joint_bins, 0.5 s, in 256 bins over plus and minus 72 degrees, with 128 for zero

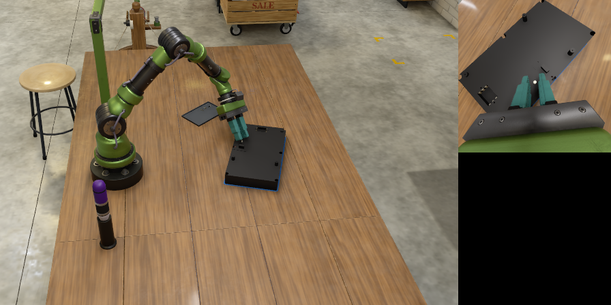R joints -9 38 26 105 -86 77 -72, 430 87 824, 29 -55 -78, -84 -54 7, 20. Camera 143 -1389 1902, 13 78 -61, 99 -14 3

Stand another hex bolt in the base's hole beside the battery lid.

166 129 153 122 170 109 94 55
